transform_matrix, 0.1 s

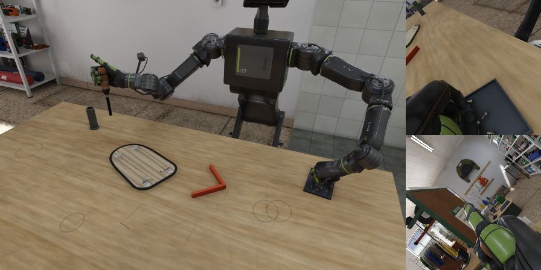R 579 -504 360, 87 -49 10, -50 -86 11, 0, tips 66 95 80, 21 43 79, 5 37 74, -11 39 75, -30 52 78. L 415 371 0, -15 2 -99, 13 99 0, 0, tips 18 -40 105, 19 -54 107, 7 -45 63, -10 -42 56, -22 -42 51. Base. Camera 1330 255 728, -78 -32 -54, -38 93 0
right matrix: -0.029 -0.500 0.865 0.579 0.142 -0.859 -0.492 -0.504 0.989 0.109 0.096 0.360; gripper: 0.000; thumb: 0.066 0.095 0.080; index: 0.021 0.043 0.079; middle: 0.005 0.037 0.074; ring: -0.011 0.039 0.075; little: -0.030 0.052 0.078
left matrix: -0.980 0.129 -0.150 0.415 0.128 0.992 0.021 0.371 0.151 0.002 -0.988 0.000; gripper: 0.000; thumb: 0.018 -0.040 0.105; index: 0.019 -0.054 0.107; middle: 0.007 -0.045 0.063; ring: -0.010 -0.042 0.056; little: -0.022 -0.042 0.051
base: 0.000 0.000 0.000

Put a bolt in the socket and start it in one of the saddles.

right matrix: -0.024 -0.500 0.866 0.579 0.141 -0.859 -0.492 -0.504 0.990 0.111 0.091 0.361; thumb: 0.064 0.095 0.081; index: 0.022 0.043 0.076; middle: 0.005 0.038 0.070; ring: -0.011 0.040 0.073; little: -0.029 0.052 0.077
left matrix: -0.980 0.130 -0.149 0.414 0.128 0.992 0.021 0.372 0.151 0.002 -0.989 0.012; thumb: 0.018 -0.043 0.104; index: 0.019 -0.051 0.106; middle: 0.007 -0.045 0.065; ring: -0.010 -0.043 0.056; little: -0.021 -0.041 0.053
